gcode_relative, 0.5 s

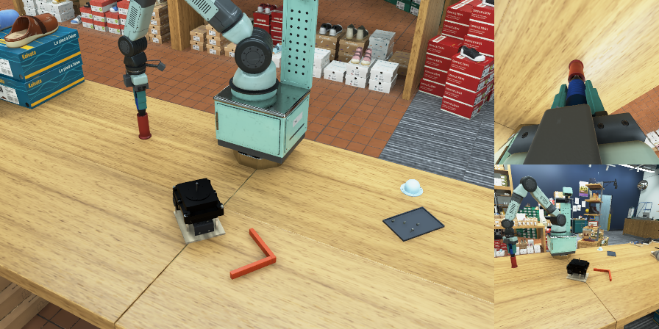R 98 -437 138, 0 0 -100, -57 -82 0, 33. Camera 1320 670 973, -72 -40 -57, -48 88 0

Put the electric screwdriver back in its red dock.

G91 G1 X-0.4 Y0.2 Z-7.9 A0.0 B0.0 C0.0 S0.0
